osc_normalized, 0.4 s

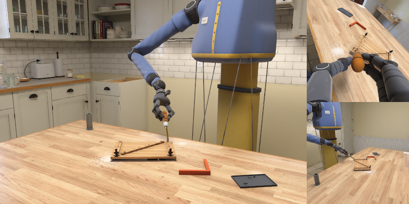R 529 34 136, 37 72 -58, 91 -17 37, 18, tips 0 -25 175, 15 18 177, -15 12 176. Base. Camera 1419 1311 523, -53 -83 -19, -84 54 0

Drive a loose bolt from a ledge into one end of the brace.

[0.001, 0.006, -0.015, 0.038, 0.089, -0.080, 0.96, 0.000, 0.000, 0.000, 0.000, 0.000, 0.000, 0.000, 0.000, 0.000, 0.000, 0.000, 0.000]
